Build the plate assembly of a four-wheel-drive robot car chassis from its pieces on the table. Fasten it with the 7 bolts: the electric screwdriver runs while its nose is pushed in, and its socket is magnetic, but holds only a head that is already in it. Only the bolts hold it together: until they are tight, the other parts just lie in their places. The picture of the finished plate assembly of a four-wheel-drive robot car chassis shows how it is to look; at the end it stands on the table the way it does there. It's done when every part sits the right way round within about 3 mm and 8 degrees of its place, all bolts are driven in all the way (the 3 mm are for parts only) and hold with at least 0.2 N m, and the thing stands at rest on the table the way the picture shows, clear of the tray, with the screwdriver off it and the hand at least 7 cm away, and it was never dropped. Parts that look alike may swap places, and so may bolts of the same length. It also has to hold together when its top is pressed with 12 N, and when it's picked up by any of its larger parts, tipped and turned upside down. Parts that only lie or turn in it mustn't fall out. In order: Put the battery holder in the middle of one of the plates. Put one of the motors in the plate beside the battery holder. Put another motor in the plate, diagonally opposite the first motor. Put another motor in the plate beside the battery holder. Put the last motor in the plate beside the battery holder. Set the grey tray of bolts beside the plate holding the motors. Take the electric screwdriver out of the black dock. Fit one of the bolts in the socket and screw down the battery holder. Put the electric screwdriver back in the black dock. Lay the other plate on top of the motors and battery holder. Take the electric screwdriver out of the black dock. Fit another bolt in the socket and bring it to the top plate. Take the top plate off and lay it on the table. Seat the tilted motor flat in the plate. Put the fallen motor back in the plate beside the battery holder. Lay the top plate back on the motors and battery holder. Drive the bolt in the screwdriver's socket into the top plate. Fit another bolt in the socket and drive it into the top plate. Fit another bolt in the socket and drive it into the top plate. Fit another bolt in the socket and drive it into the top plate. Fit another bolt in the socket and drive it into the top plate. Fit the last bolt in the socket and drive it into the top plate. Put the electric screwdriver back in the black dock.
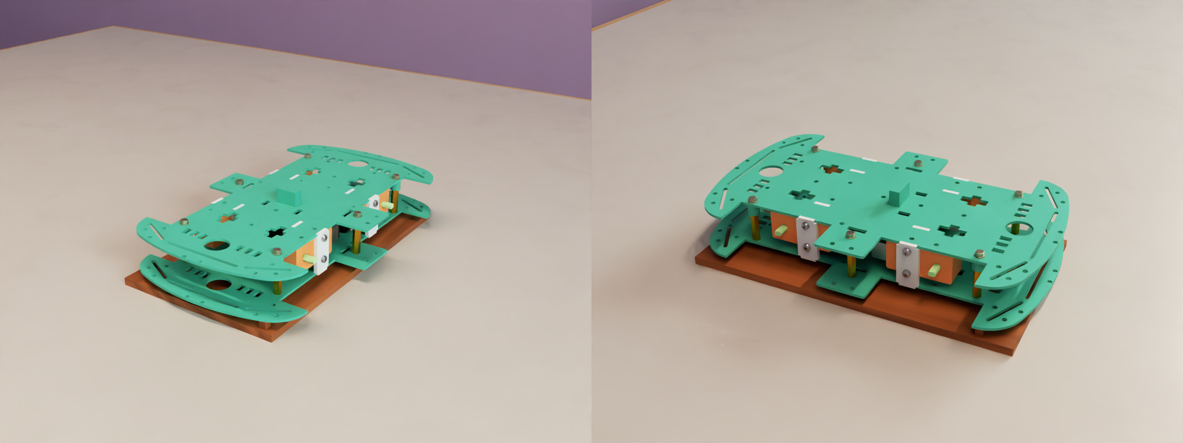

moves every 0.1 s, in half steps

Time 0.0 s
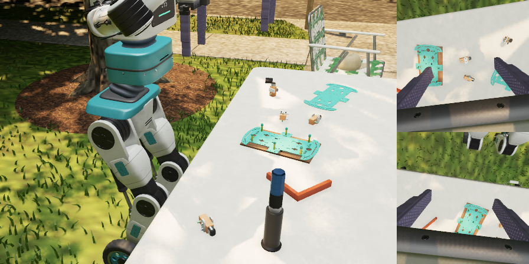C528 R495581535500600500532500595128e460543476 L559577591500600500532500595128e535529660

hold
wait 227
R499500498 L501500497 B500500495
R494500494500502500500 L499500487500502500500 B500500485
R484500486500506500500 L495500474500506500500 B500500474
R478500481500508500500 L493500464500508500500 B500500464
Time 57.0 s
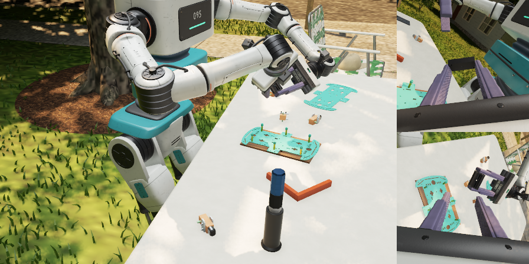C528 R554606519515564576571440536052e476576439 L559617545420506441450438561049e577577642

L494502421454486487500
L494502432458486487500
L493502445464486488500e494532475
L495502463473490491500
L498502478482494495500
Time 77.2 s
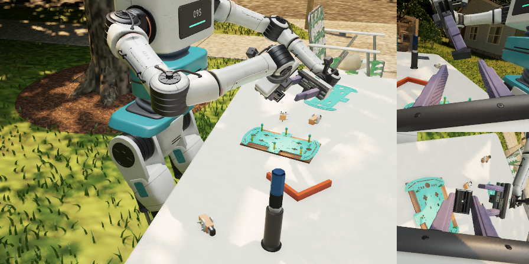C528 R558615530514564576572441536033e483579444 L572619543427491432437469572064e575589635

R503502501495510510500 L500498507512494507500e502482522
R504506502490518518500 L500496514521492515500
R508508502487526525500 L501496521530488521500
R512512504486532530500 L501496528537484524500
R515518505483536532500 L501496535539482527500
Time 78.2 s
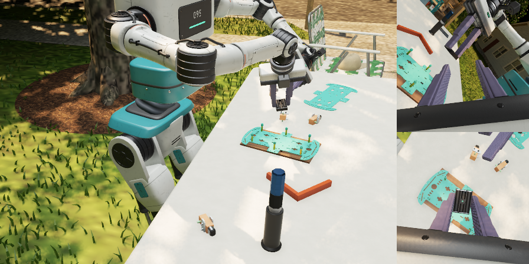C528 R565626532514586548599486495033e499565452 L572618559449507414451416522054e563572666

R515558505481546522500 L502502558533476536500
R515564505481546519500 L501504561530474535500
R511566502484542515500 L500506562528474537500
R507562500488534510500 L501508564527474538500
R505552497493524507500 L502506565524472537500
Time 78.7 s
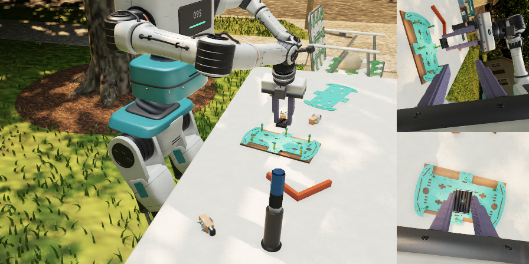C528 R568644533513596526589500454033e509565463 L573620577469520407487402483054e547564681

R502534499495512503500 L500510567522470538500
R500518500498504501500 L501512568519470537500
R500508500500502500500 L501512568518470539500e440478525
R500502500 L503514567516468540500
L502514570513466539500
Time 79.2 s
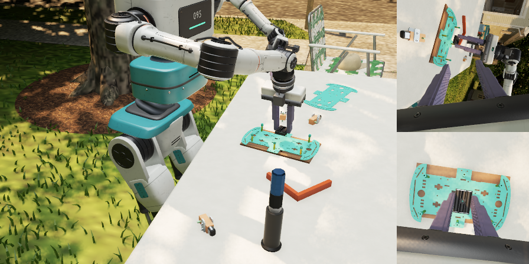C528 R569650533513597523586501449033e510567465 L573623595487529405526409469054e529557689

L500514571512466537500
L502516570510466538500e453474509
L504518569508464538500
L504520569508464538500
L503520567505464537500
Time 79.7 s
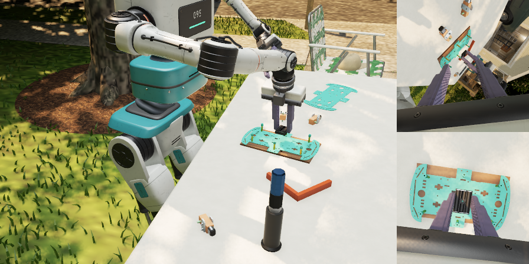C528 R569650533513596523586501449033e510567465 L574627614507537407567429477054e517549691

L502518565504462536500
L502520563502462537500
L502522558499460536500
L504524554498460534500
L504524550496460534500e483494499
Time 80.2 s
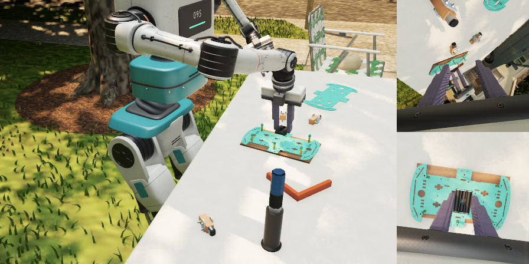C528 R569650533513596523586501449033e510567465 L574634633528545415592461510054e511543690

L504526550494458532500
L503528546492458531500
L503530541491460530500
L504528536490462525500
L503522531492468522500
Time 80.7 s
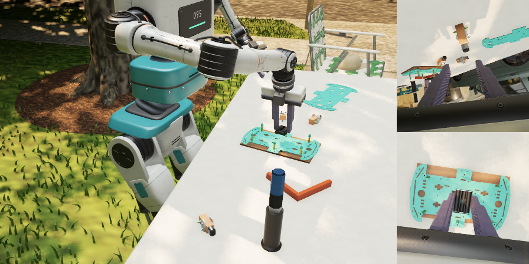C528 R569650533513596523586501449033e510567465 L575641646546549426587491548054e508543690

L501514521494478516500
L500510512497486509500
hold
L500500500500498500500
L500500500
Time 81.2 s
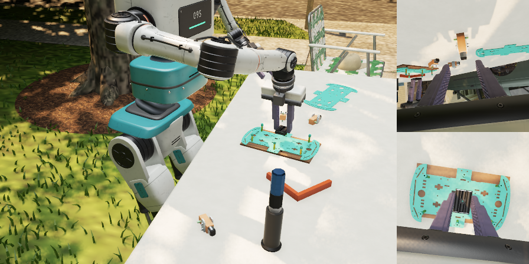C528 R569650533513596523586501449033e510567465 L575644649551550430581499559054e508543690

hold
hold
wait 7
R500504500
R502514499
R502524499
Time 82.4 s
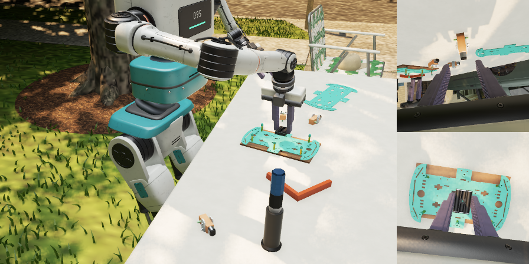C528 R569650533513596523586501449033e510568465 L575644649551550430581499559054e508543690

R502532499
R502532499
R500524500500498500500e502506506
R500516500
R500512500
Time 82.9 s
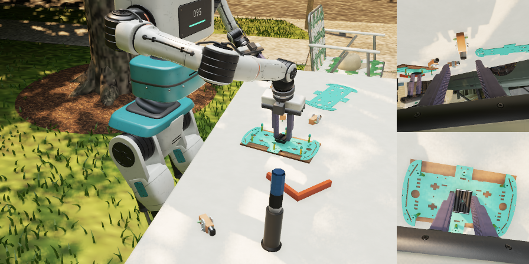C528 R569658533512597523586501449033e510571466 L575644649551550430581499559054e508542691

R500512500
R500506500
hold
R500504500
hold
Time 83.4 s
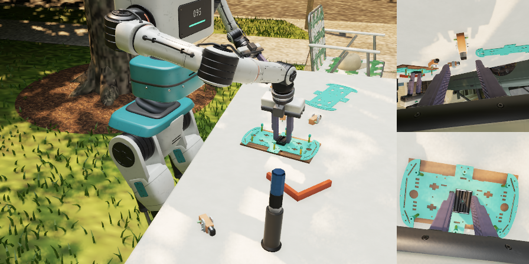C528 R569659533512596523586501449033e510572466 L575644649551550430581499559054e508543691

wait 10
R498502501
hold
R497502499
R496502500
R497502502
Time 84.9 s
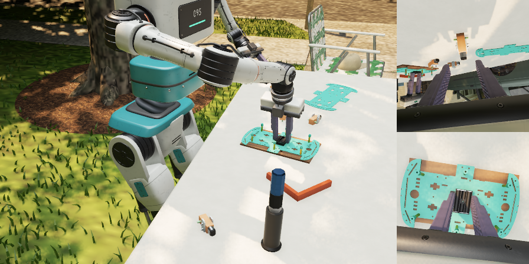C528 R569659533513596523586501449033e510572466 L575644649551550430581499559054e508543691

hold
R500500500
hold
hold
R502502499
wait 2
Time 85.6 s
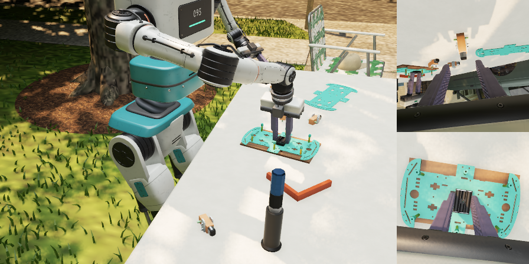C528 R569660533512596523586501449033e510572466 L575644649551550430581499559054e508542691

R501500502
hold
R498502501
R497502499
hold
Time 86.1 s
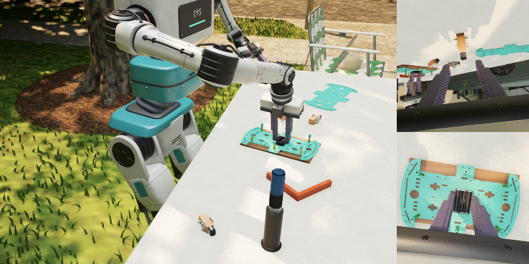C528 R569660533513596523586501449033e510572466 L575644649551550430581499559054e508542691

R500502500500500500500
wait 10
R500502500500500500514
R500502500500500500510
hold
hold
hold
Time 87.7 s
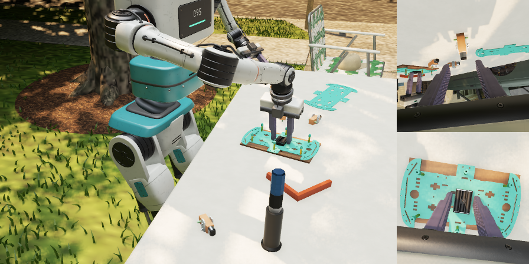C528 R568660533513596523586501449043e510572466 L575644649551550430581499559054e508543691

hold
R500498500
R500496500
R499490498
R499482498
R499474498
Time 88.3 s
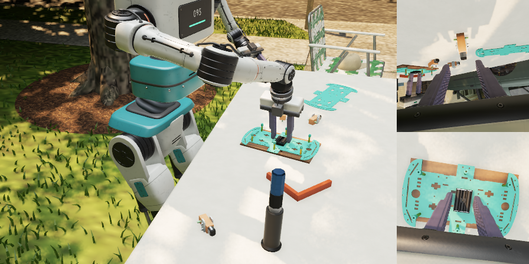C528 R568658533513596523586501449043e510571466 L575644649551550430581499559054e508542691

R498466497
R497460495
R495454496
R493456497
R498468497
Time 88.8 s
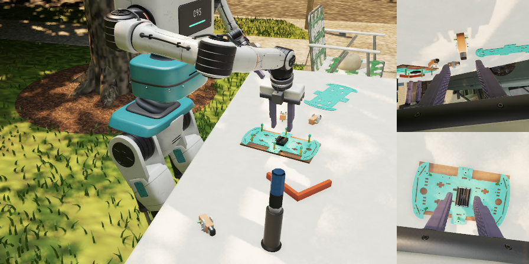C528 R567647532513596523586500449043e509565463 L575644649551550430581499559054e508543691

R501482497
R502492499
hold
R500500500
hold
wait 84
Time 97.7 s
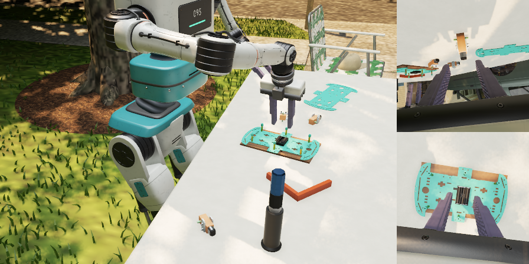C528 R567644532513596523586501449043e508564462 L575644649551550430581499559054e508543691

L502506499e498510501
L503516498
L508532495
L515548490501502502500
L520552483
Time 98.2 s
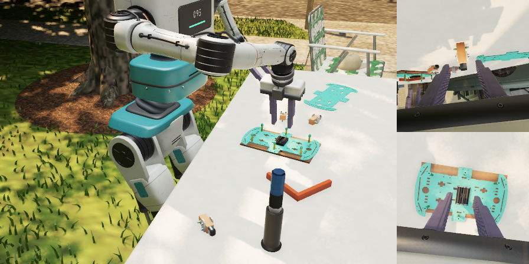C528 R567644532513596523586501449043e508564462 L578652647550550430581500558054e512548691

L519546478
L518534479
L514520481
L510510486
L506506491
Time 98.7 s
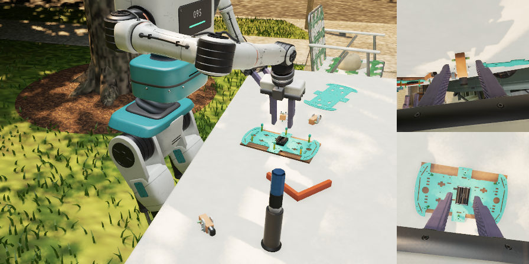C528 R567644532513596523586501449043e508564462 L582659642550551430581500558054e519555691

L504504495
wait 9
L500500500500500500460
L500500500500500500460
L500500500500500500460
hold
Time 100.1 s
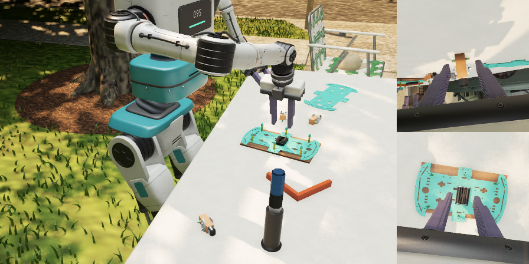C528 R567644532513596523586501449043e508564462 L582659642550551430581500558043e519556691

L500500500500500500460
L500500500500500500490
L500500500500500500490
L500500500500500500490
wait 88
L500500500500500500514
L500500500500500500508
hold
hold
hold
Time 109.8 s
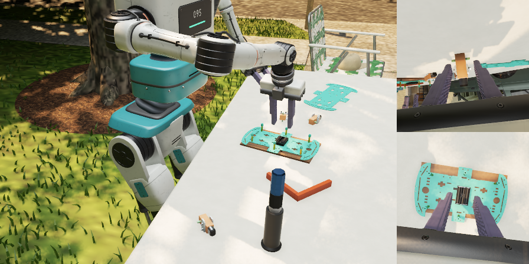C528 R567644532513596523586501449043e508564462 L582659642550551430581500558040e519556691

hold
hold
L498500501501500502500
L498498504503500505500
L498498504
hold
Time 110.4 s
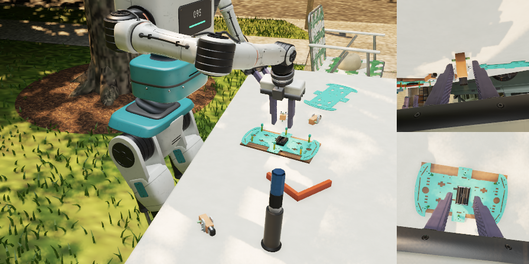C528 R567644532513596523586501449043e508564462 L582659642549553431581501558040e519554691

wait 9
L500500500500500500461
hold
hold
hold
hold
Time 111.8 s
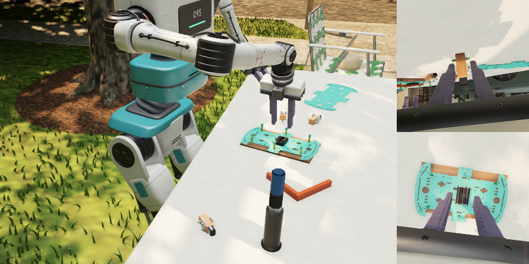C528 R567644532513596523586501449043e508564462 L582659642549553431581500558032e519554691

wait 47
R498498497498502501540 L500498500
R494496487496504505540 L500492500
R487494475495506510540 L499482498
R475492457494508516540 L497470492498502501500
R465488442491512520540 L494458480497506499500
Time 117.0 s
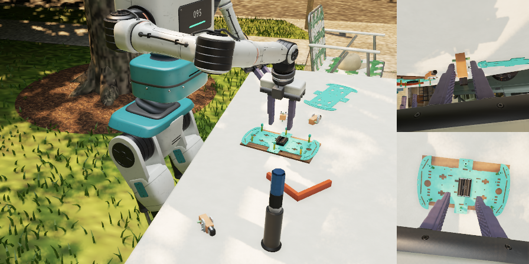C528 R565643528508598520584504446052e507562461 L582656642549553431581501558032e517551691

R458488427488514522522 L488448463496514500500
R453490419486514523500e479474478 L484440449493520500500
R450490415487514520500 L479442438493526500500e497472495
R451494417487512520500e473484472 L473446429493530500500
R450496418487510520500 L469448425491534501500e509484492
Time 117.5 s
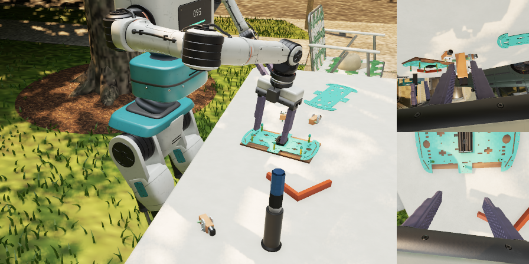C528 R551640504489599508574514434085e501557454 L576640627533549420592504540032e516543690

R454494418488510518500e472484475 L463452428490536499500
R450500418488510518500 L456456428492538498500e515492493
R450498418486510516500e469486477 L455454429494538499500
R447502418486510516500 L448456431493540500500
R451496417487510513500 L446456435493544500500
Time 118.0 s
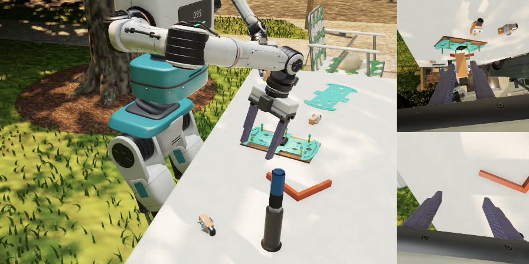C528 R537639481474597498564516425085e492554447 L564627607502544410600505504032e520539688

R449502416485510514500 L439460442496548498500
R450502415485510514500 L433462448498550497500
R451504417485510514500 L430464454497552495500
R450508418484510515500 L430470462498556494500
R451510420482510516500e485498491 L434480471502556492500
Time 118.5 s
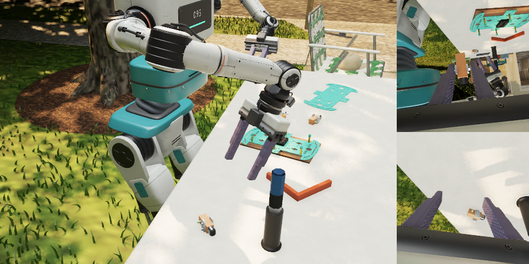C528 R525640460462592490555514418085e483554441 L548618594464543417592501461032e529541686

R453510419482512516500 L439488480504556488500e542542495
R456512421482512516500 L449498488505554485500
R458516427479510516500 L458506494506554484500
R462514434478510514500 L470512498507552481500
R469514444481508515500e510506505 L484520501508550478500
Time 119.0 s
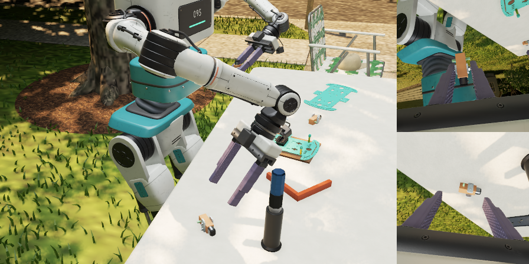C528 R511644437446581478543505410085e481557440 L533617589432555452554494416032e542556683

R478510462486506511500 L497528502510548475500
R487506480492504505500 L512534500509546470500
L522538498507544467500
R499500498497500499500 L533540493506542465500
L546542487507538462500
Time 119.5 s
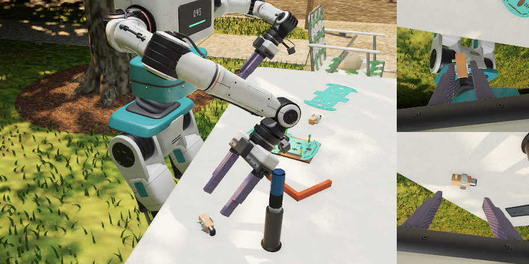C528 R508646431441577474540500408085e482558441 L537627589438577487511492401032e558575670

L555544479505536459500
L560544468503534457500
L564542459501530457500
L567536452496528457500
L567530445494526457500
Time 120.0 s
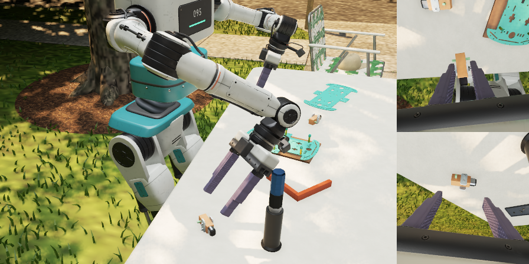C528 R508646431441577474540500408085e482557441 L554638580472596504478498403032e570585651

L566524436492522458500
L564518430490518459500
L561516425487518458500
L555516422486516459500
L549512416482516461500
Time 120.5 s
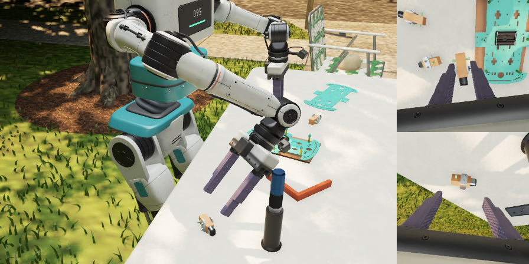C528 R508646431441577474540500408085e482557441 L571644560512599497460502408032e574590635

L544510413481514463500
L537512414480512465500
L530516421481512470500
L522522438483510478500
L513524458487506484500
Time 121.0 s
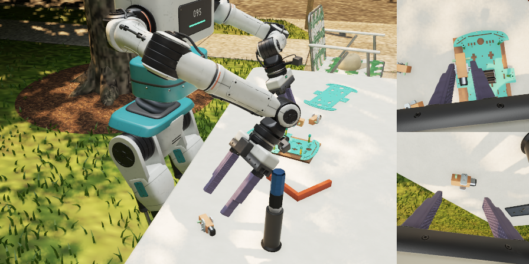C528 R508646431441577474540500408085e482557441 L581647539538590480451501413032e574595625

L506520477492504491500
L502512492e502502499
L501506502
hold
hold
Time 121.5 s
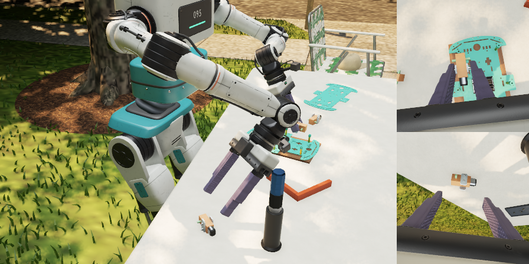C528 R508646431441577474540500408085e482558441 L582650535542587475449500414032e574596624

hold
hold
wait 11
L499506498502500506500
L497514499505500516500
L498522501508500523500
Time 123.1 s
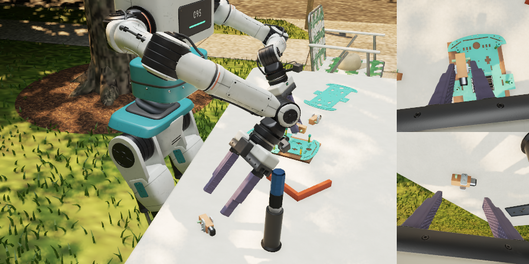C528 R508646431441577474540500408085e482558441 L582652535537590477449499414032e574596624

L497526502508500528500
L498522501507500522500
L500514500502500511500
L500510500
L498510501
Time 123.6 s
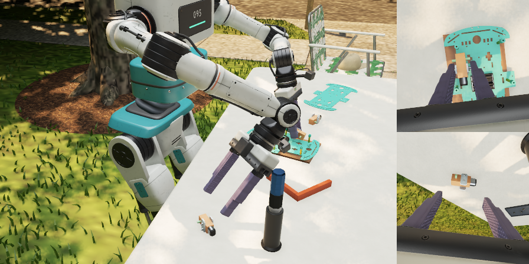C528 R508646431441577474540500408085e482558441 L581657535523595481449495414032e574597623

L498508501
L500506500
hold
hold
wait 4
L501502502501500502500
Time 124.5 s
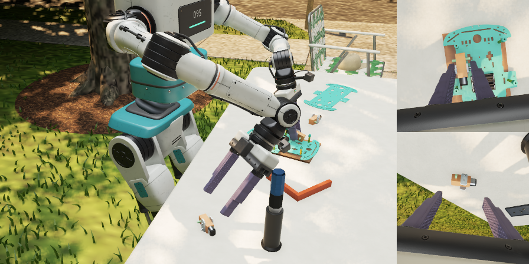C528 R508646431441577474540500408085e482558441 L581659535523595481449495414032e574597623

hold
hold
hold
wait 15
L499502498
hold
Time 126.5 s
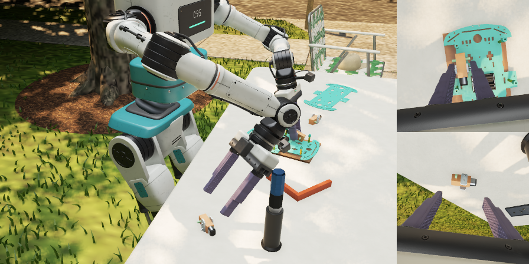C528 R508646431441577474540500408085e482558441 L581659535522596481449495414032e574597623

L496502498502498499500
hold
L498502497503500498500
L498504497505502497500
L499504498505502497500
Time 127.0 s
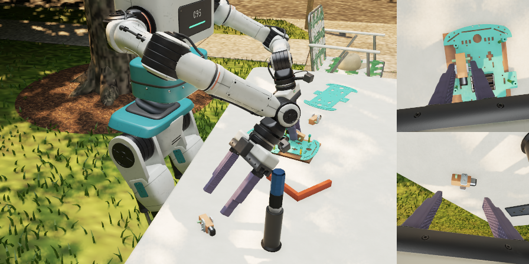C528 R508646431441577474540500408085e482558441 L581659535524596484450498414032e574597621

L502502499503500498500
L503502498
L503502498497500495500
L502502499495500492500
L498502501495500492500
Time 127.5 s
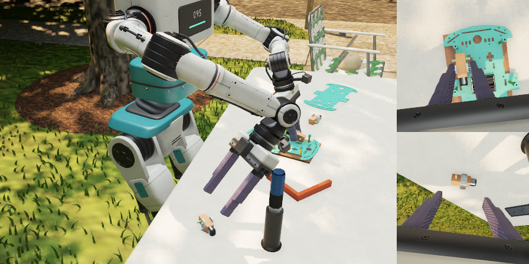C528 R508646431441577474540500408085e482558441 L582659535528595484450500414032e574598621

L498502501495500492500
hold
hold
hold
hold
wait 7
